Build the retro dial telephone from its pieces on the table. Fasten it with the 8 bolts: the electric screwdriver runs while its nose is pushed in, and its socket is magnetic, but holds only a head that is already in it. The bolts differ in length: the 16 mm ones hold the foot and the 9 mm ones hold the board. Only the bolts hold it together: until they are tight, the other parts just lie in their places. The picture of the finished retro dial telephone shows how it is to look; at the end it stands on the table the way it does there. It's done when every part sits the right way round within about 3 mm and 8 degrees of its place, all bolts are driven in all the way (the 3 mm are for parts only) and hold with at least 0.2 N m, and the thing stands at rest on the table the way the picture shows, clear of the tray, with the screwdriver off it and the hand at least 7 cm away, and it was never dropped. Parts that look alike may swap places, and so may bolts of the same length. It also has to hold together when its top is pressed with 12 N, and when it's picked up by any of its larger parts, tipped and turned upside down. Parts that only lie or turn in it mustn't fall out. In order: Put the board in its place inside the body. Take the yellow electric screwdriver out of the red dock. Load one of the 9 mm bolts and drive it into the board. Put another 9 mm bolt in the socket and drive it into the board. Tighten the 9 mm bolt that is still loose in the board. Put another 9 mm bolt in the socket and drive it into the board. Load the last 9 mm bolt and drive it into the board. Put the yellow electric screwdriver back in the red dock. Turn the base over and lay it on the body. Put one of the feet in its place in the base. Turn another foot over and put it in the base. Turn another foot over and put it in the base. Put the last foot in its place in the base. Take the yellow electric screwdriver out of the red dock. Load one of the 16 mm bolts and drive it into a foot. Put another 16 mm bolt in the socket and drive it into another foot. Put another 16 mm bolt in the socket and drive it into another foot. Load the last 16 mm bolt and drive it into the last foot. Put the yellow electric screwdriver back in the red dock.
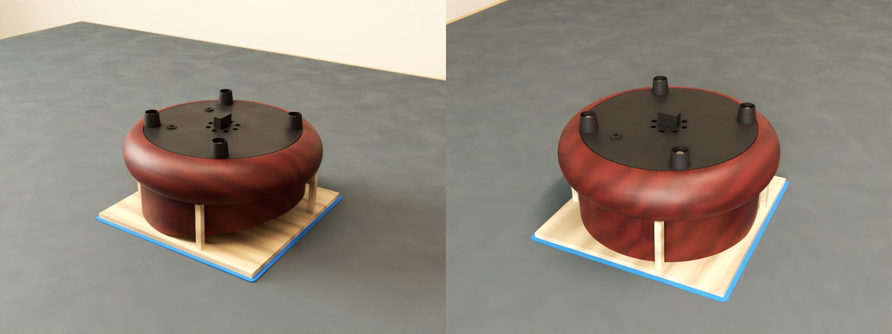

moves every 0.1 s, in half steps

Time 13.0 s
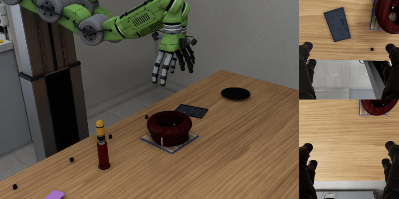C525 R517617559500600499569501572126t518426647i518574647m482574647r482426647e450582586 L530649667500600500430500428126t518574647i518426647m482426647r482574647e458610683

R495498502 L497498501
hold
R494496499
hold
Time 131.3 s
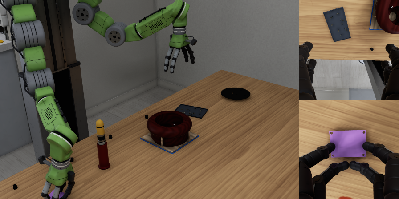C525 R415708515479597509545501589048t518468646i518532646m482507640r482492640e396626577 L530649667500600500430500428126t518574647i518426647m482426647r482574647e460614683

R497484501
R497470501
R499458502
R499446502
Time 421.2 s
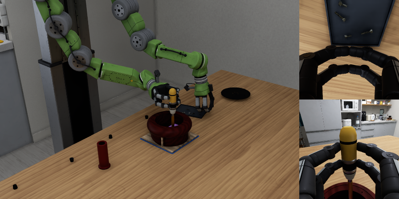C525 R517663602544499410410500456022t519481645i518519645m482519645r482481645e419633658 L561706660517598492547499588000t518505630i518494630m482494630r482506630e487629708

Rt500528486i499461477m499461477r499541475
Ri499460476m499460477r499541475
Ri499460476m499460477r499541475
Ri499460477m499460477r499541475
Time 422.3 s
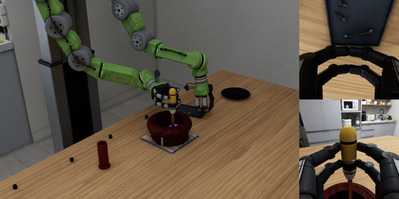C525 R517662602544499410410500456022t519481645i518519645m482519645r482481645e419633658 L561706660517598491547499588000t518505630i518494630m482494630r482506630e487630709

R498498499i499460476m499460477r499541475
Ri499460476m499460477r499541475
Ri499460476m499460477r499541475
Ri499460476m499460477r499541475
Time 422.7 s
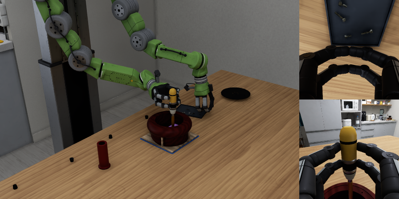C525 R518663602544499410410500456022t519481645i518519645m482519645r482481645e419632658 L561706660517598492547499588000t518505630i518494630m482494630r482506630e487629708

Ri499460476m499460477r499541475
Ri499460476m499460477r499541475
Ri499460476m499460477r499541475
Ri499460476m499460477r499541475
Ri499460476m499460477r499541475
Ri499460476m499460477r499541475
Ri499460476m499460477r499541475
Ri499460476m499460477r499541475
Ri499460476m499460477r499541475
Ri499460476m499460477r499541475
Ri499460476m499460477r499541475
Ri499460476m499460477r499541475
R497498501i499460476m499460477r499541475
Ri499460476m499460477r499541475
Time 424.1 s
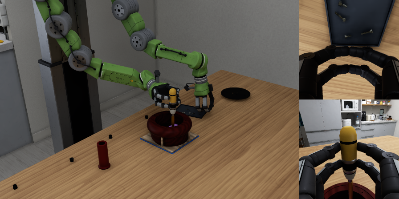C525 R518663602544499410410500456022t519481645i518519645m482519645r482481645e419632658 L561706660517598491547499588000t518505630i518494630m482494630r482506630e487629708

R497500501i499460476m499460477r499541475
Ri499460476m499460477r499541475
R496500500i499460476m499460477r499541475
Ri499460476m499460477r499541476
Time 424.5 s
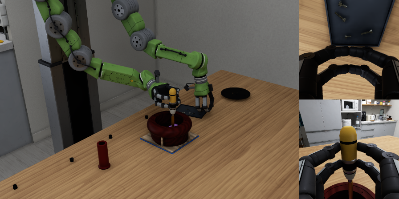C525 R517663602544499410410500456022t519481645i518519645m482519645r482481645e419632658 L561706660517598491547499588000t518505630i518494630m482494630r482506630e487629708

Ri499460476r499541475
Ri499460476m499460477r499541475
Ri499460476r499541475
Ri499460476r499541475
Ri499460476r499541475
Ri499460476r499541475
Ri499460476r499541475
Ri499460476r499541475
Ri499460476r499541475
Ri499460476r499541475
Ri499460476r499541475
Ri499460476
Ri499460476
Ri499460476
R496502498i499460476
Ri499460476
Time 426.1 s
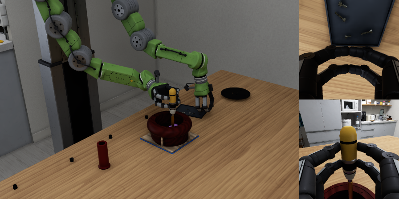C525 R517663602544499410410500456022t519481645i518519645m482519645r482481645e419632658 L561706660517598491547500588000t518505630i518494630m482494630r482506630e487629708

hold
hold
hold
hold
hold
hold
hold
hold
hold
hold
Rr500541476
hold
hold
hold
hold
Rm500460476
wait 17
Rt499527486
hold
hold
hold
hold
hold
hold
hold
hold
hold
hold
hold
hold
Ri500460475
hold
hold
hold
hold
hold
hold
hold
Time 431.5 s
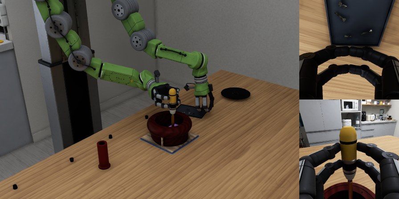C525 R517663602544499410410500456022t518480645i518518645m482519645r482481645e419632658 L561706660517598491547500588000t518505630i518494630m482494630r482506630e487629708

hold
hold
Rr500540476
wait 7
R496498500
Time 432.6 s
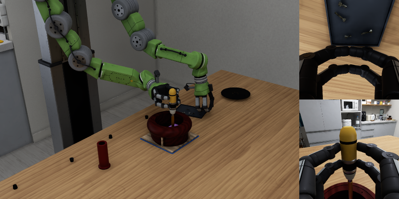C525 R517663602544499410410500456022t518480645i518518645m482519645r482481645e419632658 L561706660517598491547500588000t518505630i518494630m482494630r482506630e487629708

R497494501
R498492499
hold
Rt501527487
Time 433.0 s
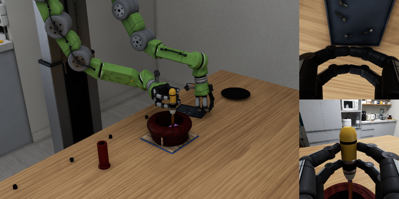C525 R517662602544499410410500456022t518480645i518518645m482519645r482481645e419633658 L561706660517598492547499588000t518505630i518494630m482494630r482506630e487630708

R499494502
hold
R497500501
R496502500
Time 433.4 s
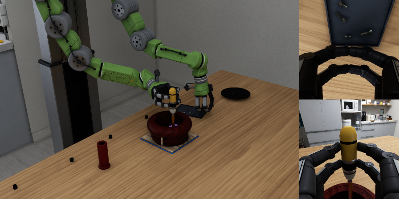C525 R517662602544499410410500456022t519481645i518519645m482519645r482481645e419632658 L561706660517598491547500588000t518505630i518494630m482494630r482506630e487629709

R497502501
R497504501
hold
R496504498
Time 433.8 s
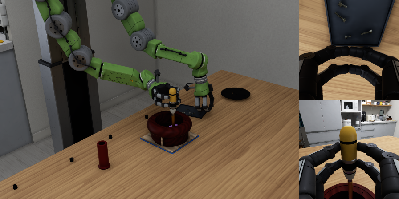C525 R518662603544499410410500456022t519480645i518519645m482519645r482481645e419632658 L561706660517598491547499588000t518505630i518494630m482494630r482506630e487629708

R496504498
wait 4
R496504500
hold
Rt499527487
hold
hold
hold
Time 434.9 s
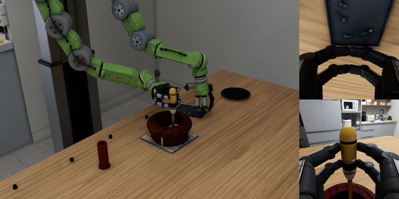C525 R518662603544499410410500456022t518480645i518518645m482519645r482481645e419632658 L561706660517598491547500588000t518505630i518494630m482494630r482506630e487629708

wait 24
Rt500527487
hold
hold
hold
hold
hold
hold
hold
hold
hold
hold
hold
hold
hold
Rm499460476
Ri499460475m499460476
Ri499460475m499460476
Ri499460475m499460476r499540477
Ri499460475m499460476r499540477
Ri499460475m499460476r499540477
Ri499460475m499460476
Ri499460475m499460476
Ri499460475m499460476r499540477
Ri499460475m499460476r499540477
Ri499460475m499460476r499540477
Ri499460475m499460476r499540477
R496502500i499460475m499460476r499540477
R496496500i499460475m499460476r499540477
R494494499i499460475m499460476r499540477
Ri499460475m499460476r499540477
